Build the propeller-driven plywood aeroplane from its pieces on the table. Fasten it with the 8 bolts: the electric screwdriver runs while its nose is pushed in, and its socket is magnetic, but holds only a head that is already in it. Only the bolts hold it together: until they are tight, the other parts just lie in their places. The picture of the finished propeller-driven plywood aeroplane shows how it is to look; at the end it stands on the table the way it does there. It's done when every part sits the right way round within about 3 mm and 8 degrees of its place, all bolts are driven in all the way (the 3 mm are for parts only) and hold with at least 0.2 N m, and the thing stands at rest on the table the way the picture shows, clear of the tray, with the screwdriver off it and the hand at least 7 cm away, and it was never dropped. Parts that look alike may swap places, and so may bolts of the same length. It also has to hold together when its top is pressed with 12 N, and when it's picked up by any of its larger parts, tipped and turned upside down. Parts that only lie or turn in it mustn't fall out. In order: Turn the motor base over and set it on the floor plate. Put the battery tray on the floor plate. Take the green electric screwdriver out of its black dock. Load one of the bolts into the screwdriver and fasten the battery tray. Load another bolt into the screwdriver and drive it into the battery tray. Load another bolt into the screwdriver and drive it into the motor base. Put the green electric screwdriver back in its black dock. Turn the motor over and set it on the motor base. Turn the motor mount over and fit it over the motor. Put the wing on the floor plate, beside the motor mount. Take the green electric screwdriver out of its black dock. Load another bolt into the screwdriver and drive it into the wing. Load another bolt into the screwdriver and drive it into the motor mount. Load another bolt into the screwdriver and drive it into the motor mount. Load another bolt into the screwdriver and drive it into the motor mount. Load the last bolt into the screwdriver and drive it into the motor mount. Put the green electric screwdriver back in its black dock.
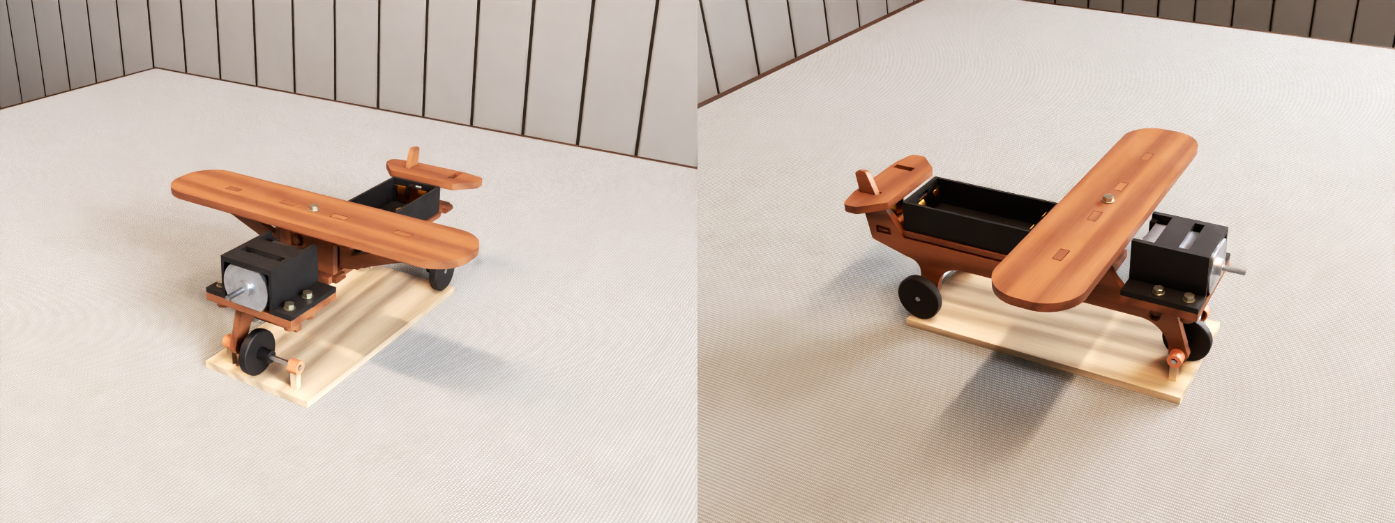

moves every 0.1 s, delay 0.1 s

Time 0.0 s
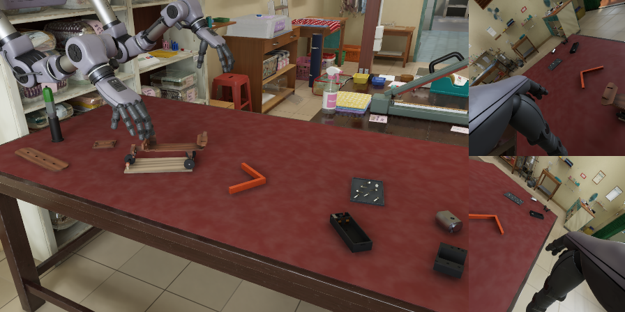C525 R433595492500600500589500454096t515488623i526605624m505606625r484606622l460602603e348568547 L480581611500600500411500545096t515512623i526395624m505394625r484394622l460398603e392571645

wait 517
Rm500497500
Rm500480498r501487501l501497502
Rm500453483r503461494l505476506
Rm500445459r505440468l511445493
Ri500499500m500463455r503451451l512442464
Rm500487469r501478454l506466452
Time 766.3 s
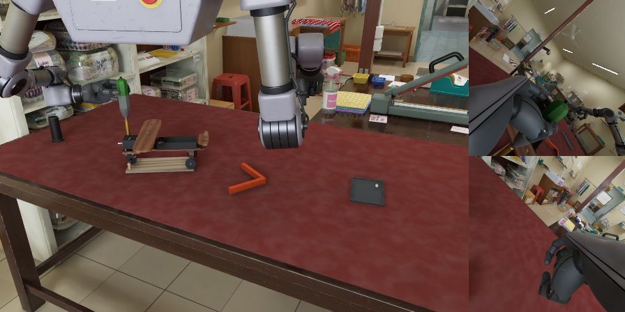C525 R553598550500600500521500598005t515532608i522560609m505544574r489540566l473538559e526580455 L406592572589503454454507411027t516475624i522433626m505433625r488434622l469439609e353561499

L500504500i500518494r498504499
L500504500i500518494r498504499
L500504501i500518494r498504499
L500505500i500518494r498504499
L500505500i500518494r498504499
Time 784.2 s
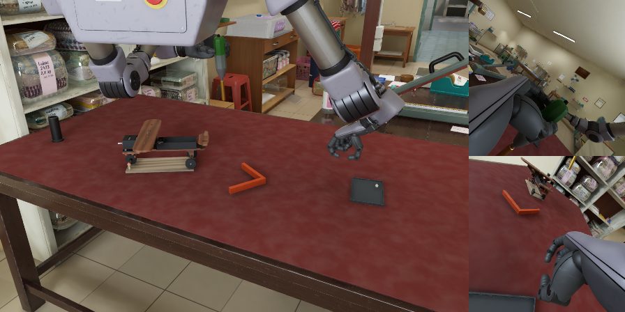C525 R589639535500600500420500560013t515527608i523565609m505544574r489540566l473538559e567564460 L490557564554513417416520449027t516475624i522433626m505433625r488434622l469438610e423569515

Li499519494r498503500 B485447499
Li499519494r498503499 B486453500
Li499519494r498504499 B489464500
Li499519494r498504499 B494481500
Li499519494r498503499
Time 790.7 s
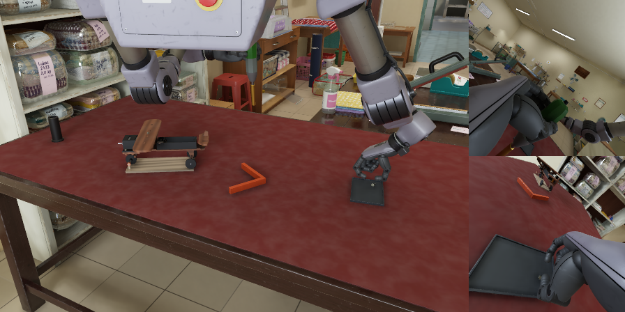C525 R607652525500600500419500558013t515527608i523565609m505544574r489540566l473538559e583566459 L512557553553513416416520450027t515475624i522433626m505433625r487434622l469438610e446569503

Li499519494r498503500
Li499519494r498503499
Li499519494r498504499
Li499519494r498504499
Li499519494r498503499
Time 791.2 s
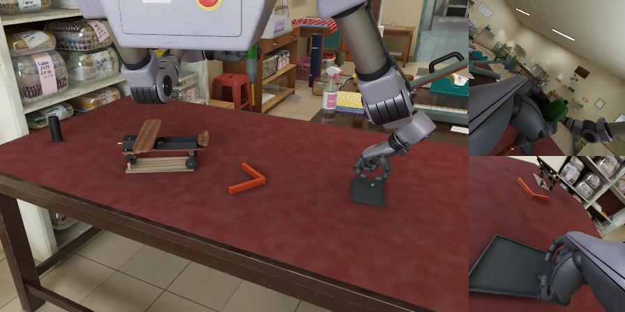C525 R607652525500600500419500558013t515527608i523565609m505544574r489540566l473538559e583566459 L512557553553513416416520450027t515475624i522433626m505433625r488434622l469438610e446569503

Li499519494r498503499
Li499519494r498503499
Li499519494r498503499
Li499519494r498503499
Li499519494r498503500
Li499519494r498503500
Li499519494r498503499
Li499519494r498504499
Li499519494r498504499
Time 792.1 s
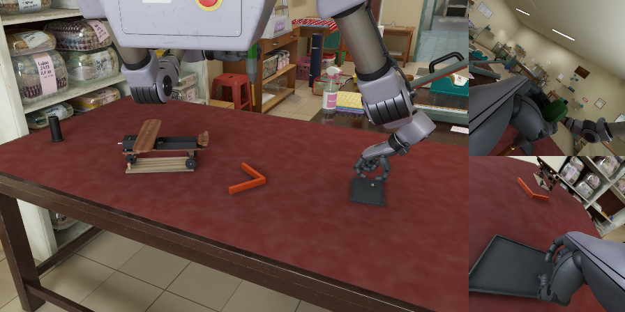C525 R607652525500600500419500558013t515527608i523565609m505544574r489540566l473538559e583566459 L512557553553513416416520450027t515475624i522433626m505433625r488434622l469438610e446569503

Li499519494r498503499
Li499519494r498503499
Li499519494r498503499
Li499519494r498503499
Li499519494r498503499
Li499519494r498503500
Li499519494r498503500
Li499519494r498503499
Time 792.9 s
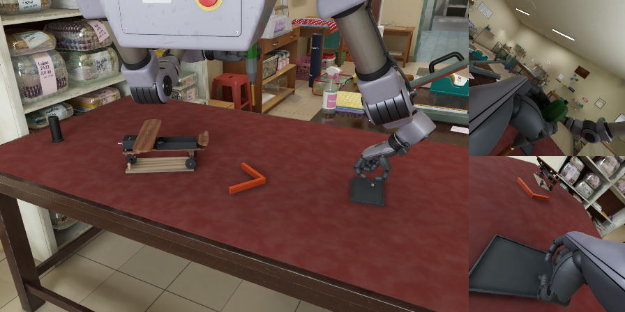C525 R607652525500600500419500558013t515527608i523565609m505544574r489540566l473538559e583566459 L512557553553513416416520450027t515475624i522433626m505433625r487434622l469438610e446569503

Li499519494r498504499
Li499519494r498504499
Li499519494r498503499
Li499519494r498503499
Li499519494r498503499
Li499519494r498503499
Li499519494r498503499
Li499519494r498503500
Li499519494r498503500
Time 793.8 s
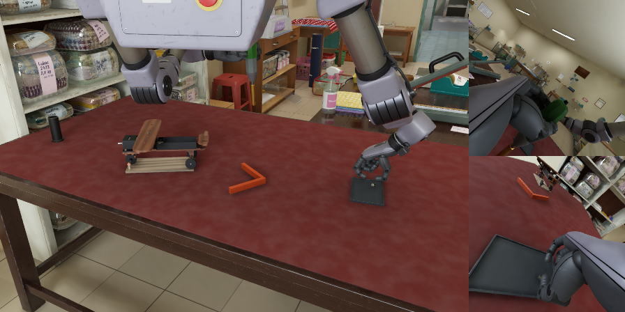C525 R607652525500600500419500558013t515527608i523565609m505544574r489540566l473538559e583566459 L512557553553513416416520450027t515475624i522433626m505433625r488434622l469438610e446569503

Li499519494r498503499
Li499519494r498504499
Li499519494r498504499
Li499519494r498503499
Li499519494r498503499
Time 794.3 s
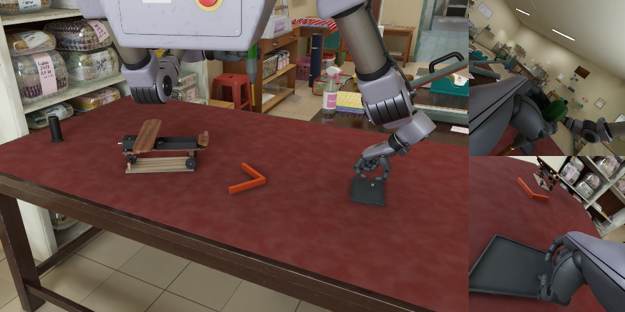C525 R607652525500600500419500558013t515527608i523565609m505544574r489540566l473538559e583566459 L512557553553513416416520450027t515475624i522433626m505433625r488434622l469438610e446569503

Li499519494r498503499
Li499519494r498503499
Li499519494r498503499
Li499519494r498503499
Li499519494r498503500
Li499519494r498502500
Li499519494r498503499
Li499519494r498504499
Li499519494r498503499
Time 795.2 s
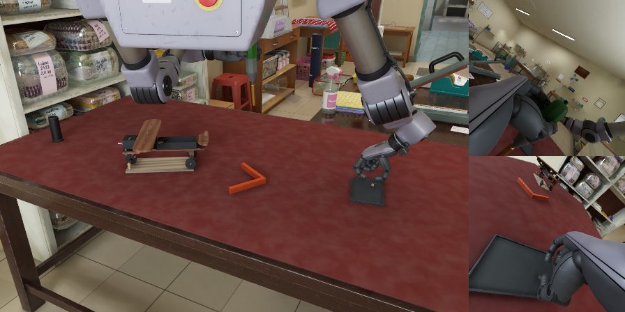C525 R607652525500600500419500558013t515527608i523565609m505544574r489540566l473538559e583566459 L512557553553513416416520450027t515475624i522433626m505433625r488434622l469438610e446569503

Li499519494r498503499
Li499519494r498503499
Li499519494r498503499
Li499519494r498503500
Li499519494r498503500
Li499519494r498503499
Li499519494r498504499
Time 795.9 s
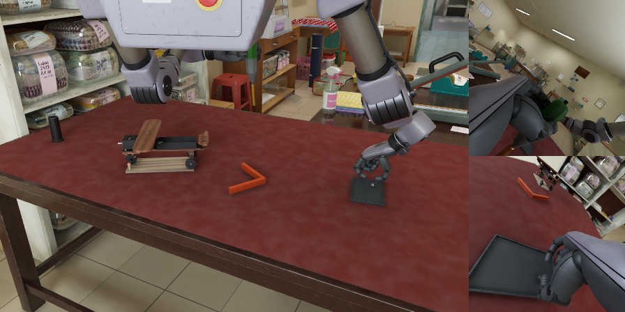C525 R607652525500600500419500558013t515527608i523565609m505544574r489540566l473538559e583566459 L512557553553513416416520450027t515475624i522433626m505433625r487434622l469438610e446569503

Li499519494r498504499
Li499519494r498503499
Li499519494r498503499
Li499519494r498503499
Li499519494r498503499
Li499519494r498503499
Li499519494r498503500
Li499519494r498502500
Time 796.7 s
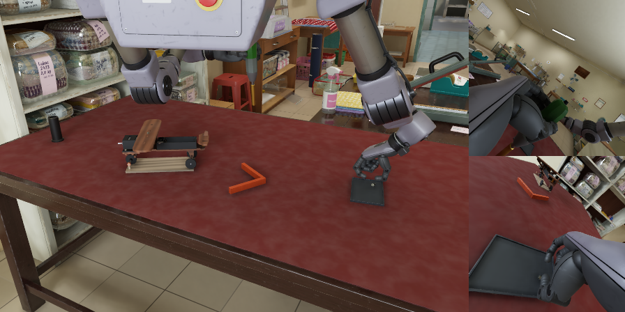C525 R607652525500600500419500558013t515527608i523565609m505544574r489540566l473538559e583566459 L512557553553513416416520450027t515475624i522433626m505433625r487434622l469438610e446569503

Li499519494r498503499
Li499519494r498504499
Li499519494r498503499
Li499519494r498503499
Li499519494r498503499
Li499519494r498503499
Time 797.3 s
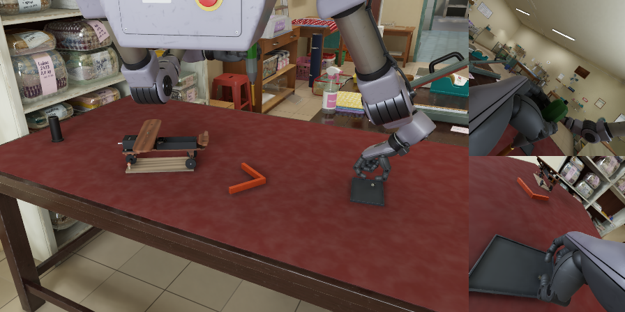C525 R607652525500600500419500558013t515527608i523565609m505544574r489540566l473538559e583566459 L512557553553513416416520450027t515475624i522433626m505433625r487434622l469438610e446569503

Li499519494r498503500
Li499519494r498503500
Li499519494r498503499
Li499519494r498504499
Li499519494r498504499
Li499519494r498503499
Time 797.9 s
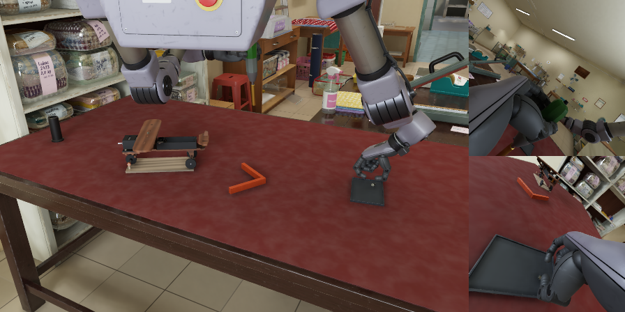C525 R607652525500600500419500558013t515527608i523565609m505544574r489540566l473538559e583566459 L512557553553513416416520450027t515475624i522433626m505433625r488434622l469438610e446569503

Li499519494r498503499
Li499519494r498503499
Li499519494r498503500
Li499519494r498503500
Li499519494r498503499
Li499519494r498504499
Li499519494r498504499
